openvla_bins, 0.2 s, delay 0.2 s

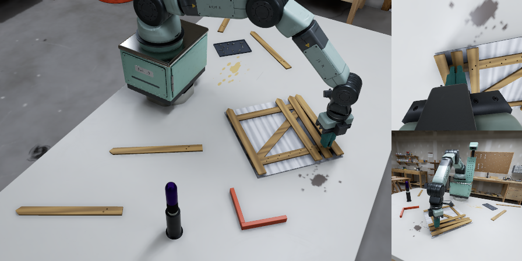R 425 37 1231, -1 69 72, -96 20 -21, 5. Camera 958, 0 -69 -72

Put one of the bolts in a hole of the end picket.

128 129 129 128 128 128 15
